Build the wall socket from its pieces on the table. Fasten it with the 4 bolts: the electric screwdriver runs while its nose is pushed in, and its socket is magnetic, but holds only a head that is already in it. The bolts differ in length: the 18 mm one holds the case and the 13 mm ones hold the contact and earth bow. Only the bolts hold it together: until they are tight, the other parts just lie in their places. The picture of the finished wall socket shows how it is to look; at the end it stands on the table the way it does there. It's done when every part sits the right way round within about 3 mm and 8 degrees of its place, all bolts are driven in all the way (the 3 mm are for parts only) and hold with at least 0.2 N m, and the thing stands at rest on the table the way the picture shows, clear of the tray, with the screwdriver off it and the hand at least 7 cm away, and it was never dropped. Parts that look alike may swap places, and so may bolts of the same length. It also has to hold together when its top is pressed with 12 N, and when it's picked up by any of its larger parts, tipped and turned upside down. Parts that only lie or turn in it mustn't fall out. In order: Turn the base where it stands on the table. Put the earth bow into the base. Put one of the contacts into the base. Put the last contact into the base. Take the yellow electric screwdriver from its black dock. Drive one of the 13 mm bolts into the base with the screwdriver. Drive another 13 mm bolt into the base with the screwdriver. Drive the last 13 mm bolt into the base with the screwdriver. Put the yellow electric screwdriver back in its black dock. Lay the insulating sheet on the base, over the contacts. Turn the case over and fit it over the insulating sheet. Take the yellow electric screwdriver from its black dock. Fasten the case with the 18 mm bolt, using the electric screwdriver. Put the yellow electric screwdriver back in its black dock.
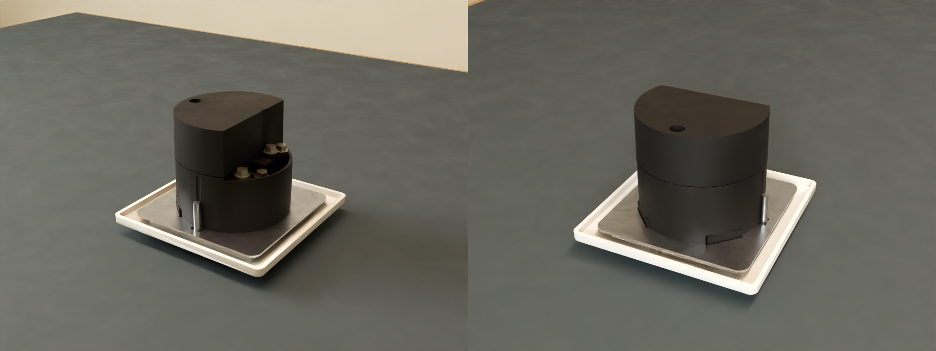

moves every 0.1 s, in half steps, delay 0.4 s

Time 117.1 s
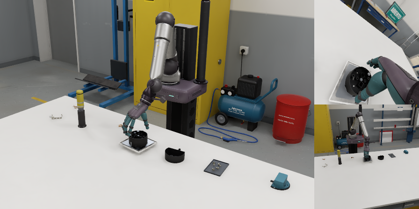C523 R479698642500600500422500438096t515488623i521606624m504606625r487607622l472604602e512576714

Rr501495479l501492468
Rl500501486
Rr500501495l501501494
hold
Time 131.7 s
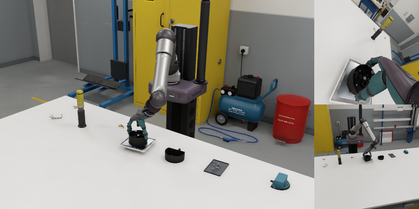C523 R479703643501600500421500561088t515492624i524594625m507595626r490543556l478542551e513594694

Rt502533502
hold
hold
hold
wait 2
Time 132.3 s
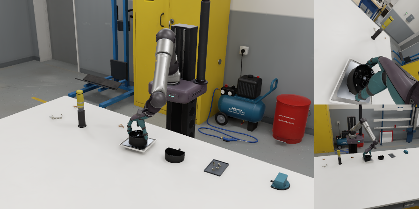C523 R479703643501600500421500561087t515492624i524595626m506595626r490543556l478542551e513594694

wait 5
R500498503t500532502i498481500
R500498503501500499500
R500500503
R499502501
R499504501501502499500
R499504501
R499504501
R500504503501500499500i498482501
R499506504
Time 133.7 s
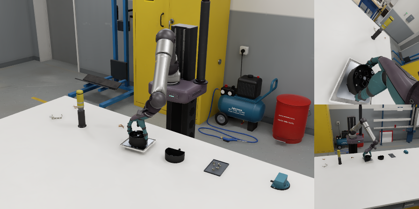C523 R479704643501600501421500561087t516492624i524594625m506595626r490543556l478542551e513595694

R500496503
hold
hold
hold
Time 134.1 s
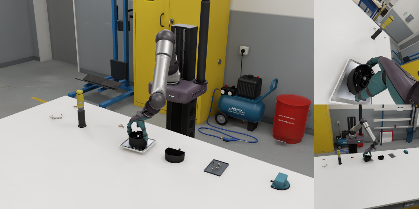C523 R479705642501600502421500561087t515492624i524594625m506595626r490543556l478542551e513596693

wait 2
R501500504t500525503i498486501m500488499
Rt500508502i499495501m500496500
Rt500499500i500501500m500501500
Rt500497499i500503500m500503500
Rt500496499i500505500m500505500
Ri499507499m500511499r500498504l500498504
Rt499499499i499506499m500508499r500499503l500499503
Rt499501500i500505499m500505500r500498507l501498506
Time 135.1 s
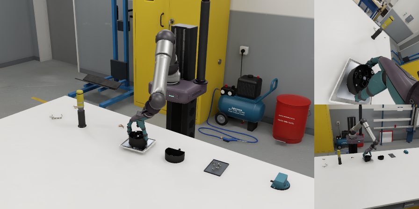C523 R479704642502600502421500561089t516491624i524595626m506595626r490543556l478542551e513595693

Rr500499504l501500503
Rl500500503
Rr500500502l500500502
hold
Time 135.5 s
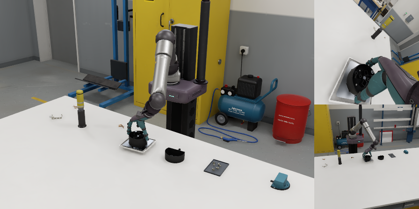C523 R479705643502600502421500561096t516487623i524603625m506606625r490541558l478540553e513595693

Rr500500502
Rr500500502l501500501
hold
Rl500500501
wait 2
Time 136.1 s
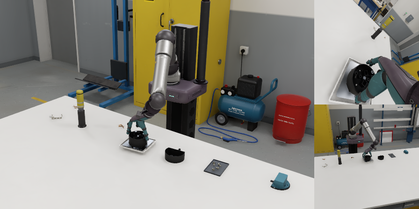C523 R479705643502600502421500561096t515488623i524606624m506607626r490540565l479540559e512595693

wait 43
R500496503
R500494503
R500486503
R500476503
R500460503
R500444503
R500424503
R500406503
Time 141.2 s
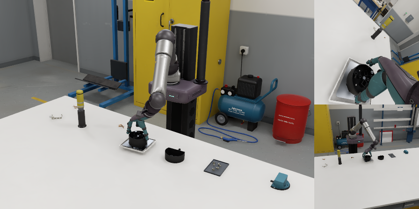C523 R479704643502600502421500561096t515488623i524606624m506607626r490540566l478540559e513595694

R499392501
R499384501
R499380501
R500378503
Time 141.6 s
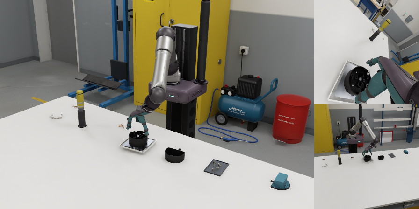C523 R479696643502600502421500561096t515488623i524606624m506607626r490540566l478540559e513591697

R500382503e498470537
R500394503
R500414503
R500436503
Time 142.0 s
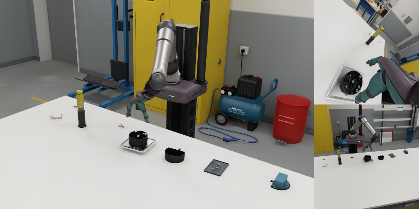C523 R479678642502600502421501561096t515488623i524606624m506607626r490540566l478540559e514584704

R500458503
hold
R499490504
hold
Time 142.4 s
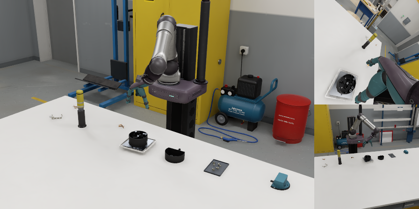C523 R479663642502600502421500561096t515488623i524606624m506607626r490540566l478540559e514580709

hold
hold
hold
B500499500
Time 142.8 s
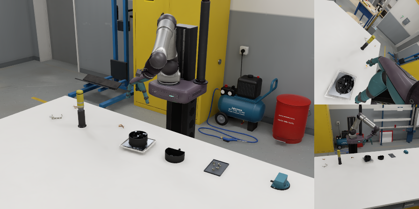C523 R479656642502600502421500561096t515488623i524606624m506607626r490540566l478540559e514579711

B500495500
B501487500
B501477500
B502468500
B502460500
B502452500
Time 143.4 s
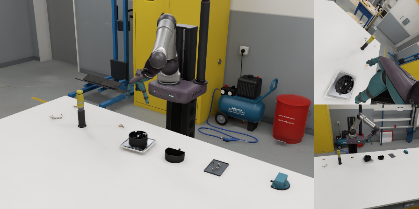C523 R479656643502600502421500561096t515488623i524606624m506607626r490540566l478540559e514579711

B502446500
B503440500
B503435500
B504431500
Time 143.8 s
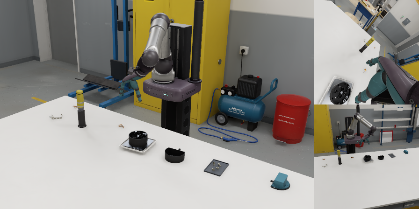C523 R469656650502600502421500561096t515488623i524606624m506607626r490540566l478540559e504579718

B504429500
B504427500
B503426500
B503426500
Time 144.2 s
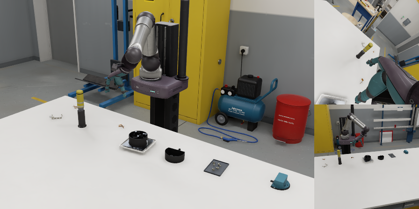C523 R452656661502600502421500561096t515488623i524606624m506607626r490540566l478540559e484579731

B503427500
B503430500
B503434500
B503439500
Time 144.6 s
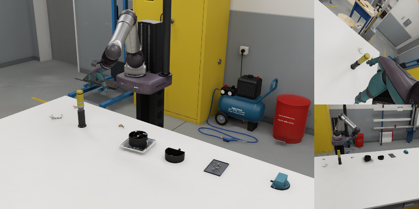C523 R423656679502600502421500561096t515488623i524606624m506607626r490540566l478540559e458579748

B503444500
B503451500
B502458500
B502466500
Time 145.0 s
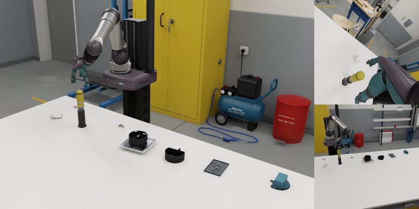C523 R399656696502600502421500561096t515488623i524606624m506607626r490540566l478540559e434579764

B501474500
B501483500
hold
hold
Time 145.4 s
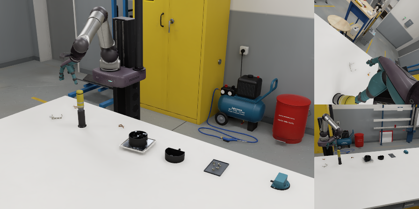C523 R381656707502600502421501561096t515488623i524606624m506607626r490540566l478540559e417579775

hold
hold
hold
hold
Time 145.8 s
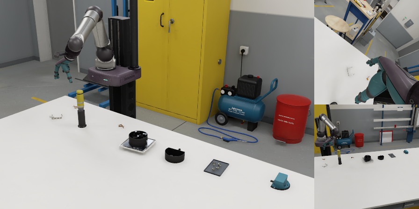C523 R375656712502600502421501561096t515488623i524606624m506607626r490540566l478540559e410579780

hold
hold
hold
hold
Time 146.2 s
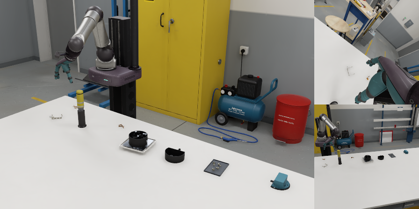C523 R375656711502600502421500561096t515488623i524606624m506607626r490540566l478540559e410579780

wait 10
R500502503503498497500
R500504503504494496500
R501508504508488491500
R503512503510484487500
R504516504514480483500
R504520504517476480500
R504524504519472477500
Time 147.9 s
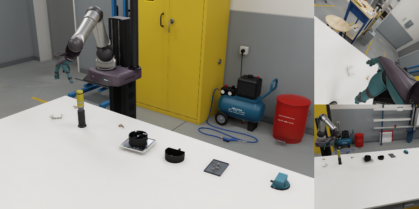C523 R375656711503600503420501560096t515488623i524606624m506607626r490540566l478540559e410579779

R504526504521468473500
R506528506522464469500e486516483
R506530508523460464500
R504532510525456463500
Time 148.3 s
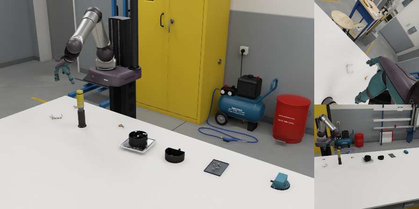C523 R376659712511599511415503552096t515488623i524606624m506607626r490540566l478540559e408580778

R504532510526452459500
R504534513526448456500e474524478
R504534513526446450500
R503534514525442449500
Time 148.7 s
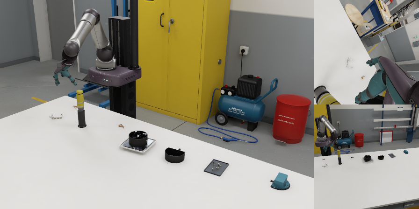C523 R378663713523594526407513536096t515488623i524606624m506607626r490540566l478540559e406582775

R499532516523440444500e467528479
R497534517522436440500
R495532517519436437500e466532481
R492532517517434436500
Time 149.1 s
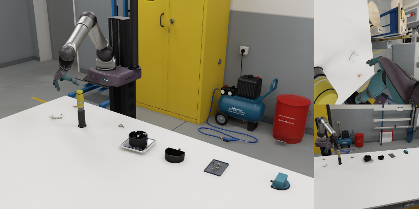C523 R379668715533583545406529516096t515488623i524606624m506607626r490540566l478540559e401586772

R489532517513432435500
R485532519510430432500e459536485
R482532519506430431500
R479532519505430429500e460538486
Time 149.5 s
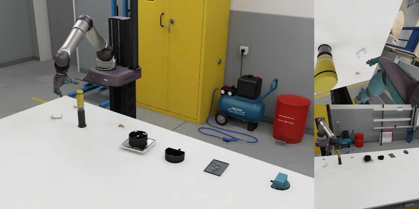C523 R379672718537564567418557491096t515488623i524606624m506607626r490540566l478540559e396591769

R476532516499430429500
R473534516496430429500e456540491
R472536515490432429500
R471536513488432429500e457540495
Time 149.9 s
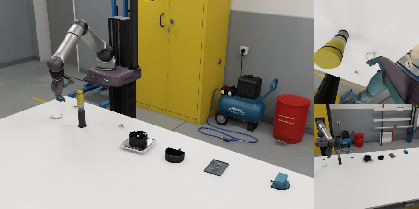C523 R376678721526544586458585469096t515488623i524606624m506607626r490540566l478540559e389596767

R472538512483434431500
R470538510481436434500e460540498
R469540509478440437500
R470540508476442438500e460540501
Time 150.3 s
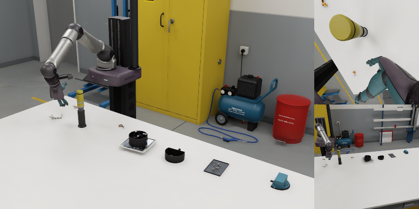C523 R372683723507538592507592461096t515488623i524606624m506607626r490540566l478540559e382602766

R470540505472444440500
R473538505471448444500e463536503
R476538502469452445500
R477536503470454451500e469534506
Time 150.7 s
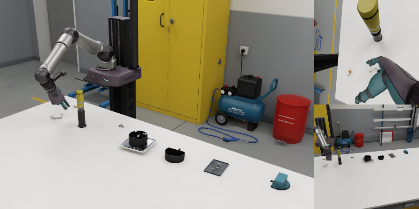C523 R366690725491548587554576464096t515488623i524606624m506607626r490540566l478540559e375608766

R482536502470458454500
R483532500468462458500e473528508
R484530499470466462500
R484526499471470467500
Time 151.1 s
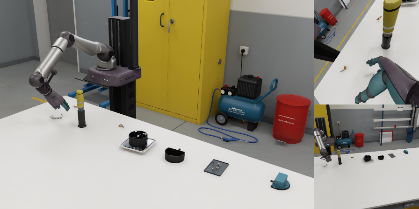C523 R362697724484565575584549475096t515488623i524606624m506607626r490540566l478540559e368614767

R489524500474472469500e480524506
R490520499476476474500
R493516499480480478500
R494514500481484482500
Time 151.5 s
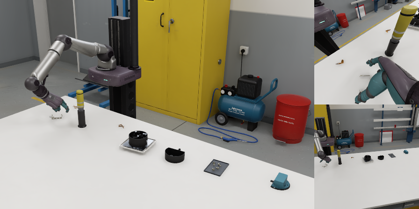C523 R359703723487580559597523490096t515488623i524606624m506607626r490540566l478540559e364619768

R494510500486488486500
R496506501490490490500
R499504501494494494500
hold
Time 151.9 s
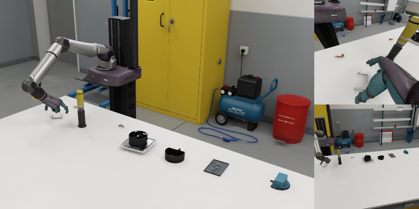C523 R357707722493589545600507502096t515488623i524606624m506607626r490540566l478540559e360622769

hold
R500498503499500499500
hold
hold
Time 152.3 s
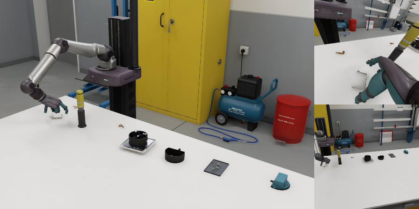C523 R357709722497592539600501508096t515488623i524606624m506607626r490540566l478540559e359624770

hold
hold
Ri498500500m499493500
Ri496500500m498469495
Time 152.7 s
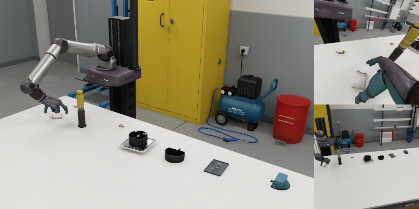C523 R357709722497592538600500508096t515488623i524606624m506607626r490540566l478540559e358624770

Ri493500499m499446475
Ri493500499m500449458
Rm501471457
Rm500492476
Rm501498490
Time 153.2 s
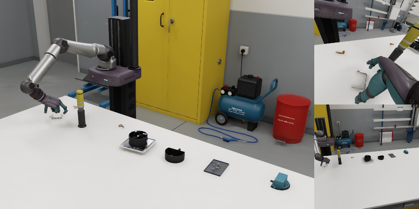C523 R357709722497592538600500508092t515488623i521606624m505585623r490540566l478540559e358624770

Rm500499496
hold
hold
hold
